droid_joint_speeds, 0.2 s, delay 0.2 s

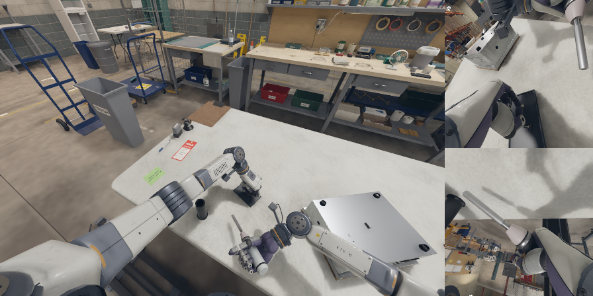R joints 22 43 -63 106 -71 63 -73, 273 -1 876, -34 92 22, -35 9 -93, 0, tips 16 42 123, 17 49 125, 6 41 75, -10 39 73, -22 38 71. L joints 48 -4 -46 41 68 -79 -87, 546 -56 775, -2 1 -100, 38 93 0, 0, tips 18 -40 106, 19 -54 107, 7 -44 66, -10 -42 59, -22 -41 53. Torso joints 751. Base. Camera 131 11 1466, 71 11 -70, 15 -99 0

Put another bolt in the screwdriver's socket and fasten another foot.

[0.01, -0.02, 0.00, -0.04, 0.00, 0.01, -0.02, 1.00, 0.000, 0.000, 0.000, 0.000, 0.000, 0.000, 0.000, 0.000, 0.000, 0.000, 0.000, 0.000, 0.000, 0.000, 0.000, -0.32, 0.43, 0.08, 0.65, 0.07, 0.17, 0.94, 1.00, 0.000, 0.000, 0.000, 0.000, 0.000, 0.000, 0.000, 0.000, 0.000, 0.000, 0.000, 0.000, 0.000, 0.000, 0.000, 0.001, 0.000, 0.000, 0.00]
